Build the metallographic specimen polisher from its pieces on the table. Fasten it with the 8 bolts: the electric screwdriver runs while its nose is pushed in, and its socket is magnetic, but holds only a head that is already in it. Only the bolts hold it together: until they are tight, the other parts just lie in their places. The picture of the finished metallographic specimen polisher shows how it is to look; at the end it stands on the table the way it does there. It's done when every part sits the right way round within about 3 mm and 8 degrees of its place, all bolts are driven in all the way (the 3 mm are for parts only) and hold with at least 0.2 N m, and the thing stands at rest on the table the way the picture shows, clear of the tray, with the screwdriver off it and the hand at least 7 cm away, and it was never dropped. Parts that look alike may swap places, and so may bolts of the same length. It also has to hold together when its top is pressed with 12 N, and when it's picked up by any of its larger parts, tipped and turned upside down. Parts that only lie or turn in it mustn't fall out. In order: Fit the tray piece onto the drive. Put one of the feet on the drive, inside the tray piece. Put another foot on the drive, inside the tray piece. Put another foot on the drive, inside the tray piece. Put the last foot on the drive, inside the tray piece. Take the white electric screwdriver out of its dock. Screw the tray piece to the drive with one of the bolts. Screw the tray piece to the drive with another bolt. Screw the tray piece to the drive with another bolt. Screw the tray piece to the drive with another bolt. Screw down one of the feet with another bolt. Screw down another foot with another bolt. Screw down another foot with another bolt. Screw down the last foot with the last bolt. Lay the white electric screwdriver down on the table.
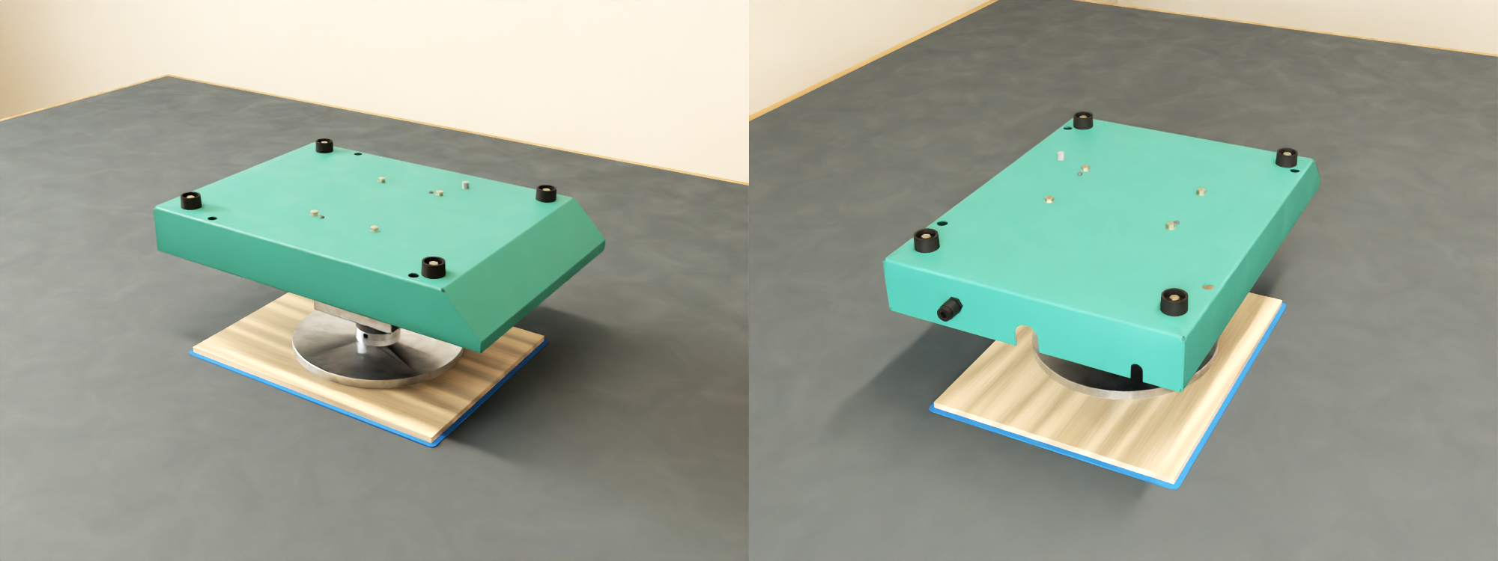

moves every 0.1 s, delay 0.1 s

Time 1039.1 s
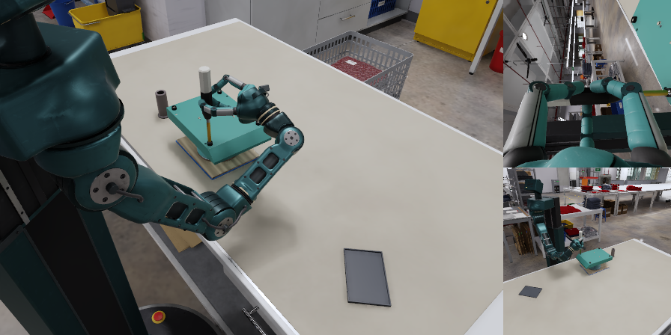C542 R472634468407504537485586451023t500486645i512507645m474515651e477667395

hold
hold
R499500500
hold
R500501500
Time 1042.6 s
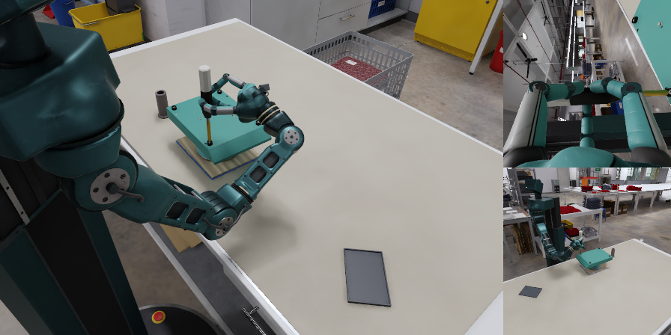C542 R472634468407504537485586451022t500486645i512507645m474515651e478667395

R500501500
R500501499
R500501499
R500502499
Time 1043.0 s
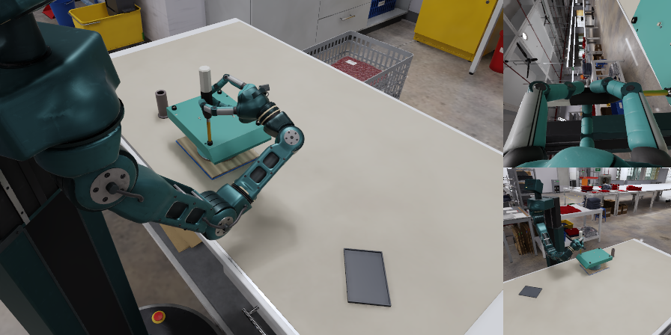C542 R472634468407504537485586451022t500486645i512507645m474515651e478667395

R500502500
hold
hold
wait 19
R500502500
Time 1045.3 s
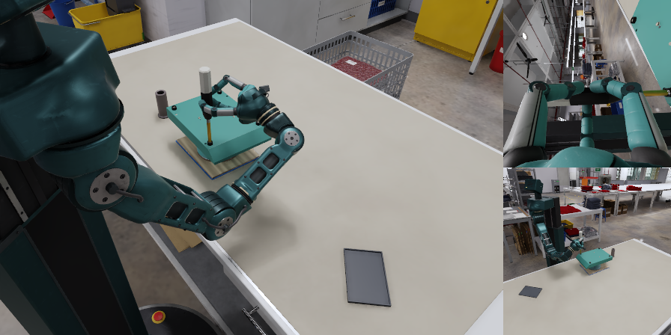C542 R472635468407504537485586451022t500486645i512507645m474515651e477667395

hold
R500503500
R500504501
R500505501
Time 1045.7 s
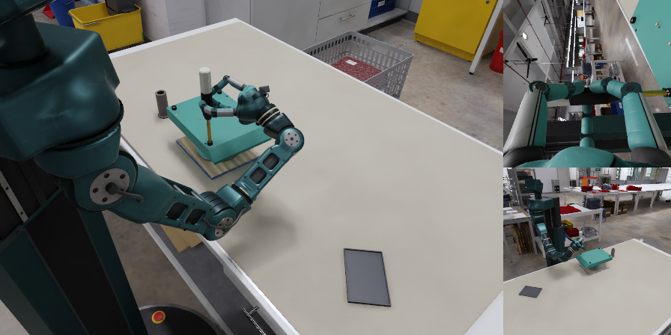C542 R472635468407504537484586451022t500486645i512507645m474515651e477667395

hold
R500504500
R500504500
R500504500
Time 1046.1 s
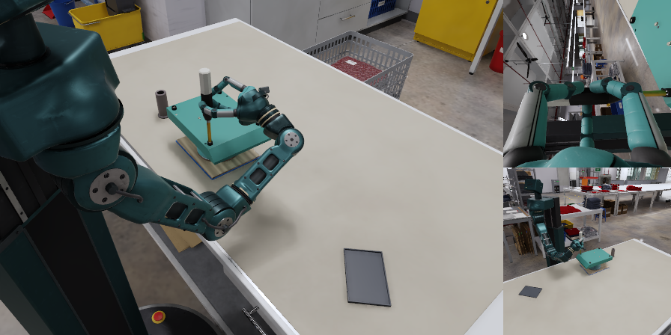C542 R472636468407504537484586451022t500486645i512507645m474515651e477667395

hold
hold
R500504501
hold
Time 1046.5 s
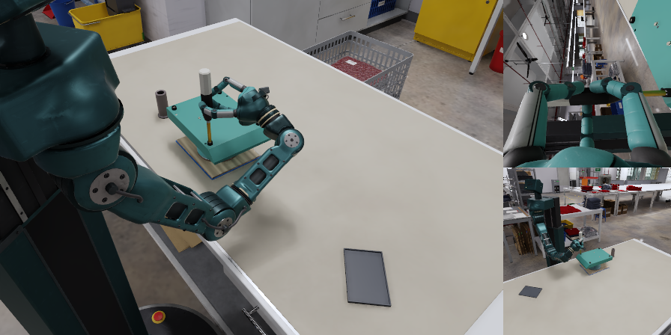C542 R472636468407504537484586451022t500486645i512507645m474515651e477667395

R500503500
hold
hold
hold
